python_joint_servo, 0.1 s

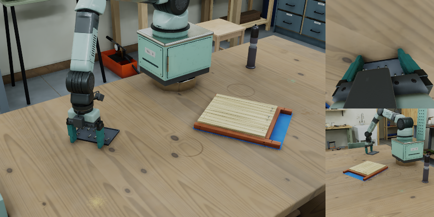R joints 79 67 18 83 -31 33 9, 213 -538 14, 1 -1 -100, -81 -59 0, 94. Camera 1258 -960 778, -71 50 -50, 58 82 0
arm.servo_j([1.385, 1.177, 0.322, 1.454, -0.549, 0.581, 0.149])
arm.gripper.move(0.094)

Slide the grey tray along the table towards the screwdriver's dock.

arm.servo_j([1.387, 1.163, 0.312, 1.497, -0.552, 0.565, 0.158])
